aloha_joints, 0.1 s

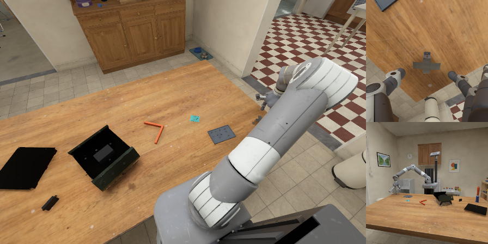R joints 78 46 22 81 -37 67 -34, 341 -575 88, 0 1 -100, 80 -60 0, 103, tips 0 -64 176, 30 125 157, 0 62 178, -30 123 158. Torso joints 680. Base. Camera 8 124 782, 56 -26 -79, -42 -91 0
[1.366, 0.798, 0.384, 1.418, -0.644, 1.166, -0.587, 0.67, 0.000, -0.064, 0.176, 0.030, 0.125, 0.157, 0.000, 0.062, 0.178, -0.030, 0.123, 0.158, 0.680, 0.000, 0.000, 0.000]

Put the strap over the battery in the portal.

[1.365, 0.799, 0.383, 1.432, -0.641, 1.141, -0.575, 0.67, 0.000, -0.064, 0.176, 0.030, 0.126, 0.156, 0.000, 0.062, 0.178, -0.030, 0.126, 0.156, 0.680, 0.000, 0.000, 0.000]
